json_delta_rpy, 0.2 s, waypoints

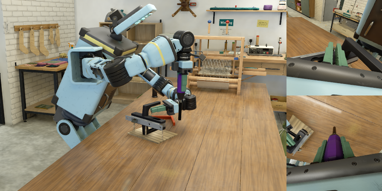R 531 -351 326, 0 0 -100, 50 -87 0, 34. L 360 -142 151, -84 -53 -13, -53 84 0, 8. Base. Camera 716 -1731 637, -24 94 -24, 97 25 1

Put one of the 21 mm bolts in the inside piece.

{"right": {"position": {"x": -0.2, "y": 0.1, "z": 1.1}, "grip": 0.00}, "left": {"position": {"x": -0.1, "y": -0.1, "z": -0.6}, "grip": 0.00}, "base": {"forward": -0.2, "left": 0.2, "turn_left": 0.0}}
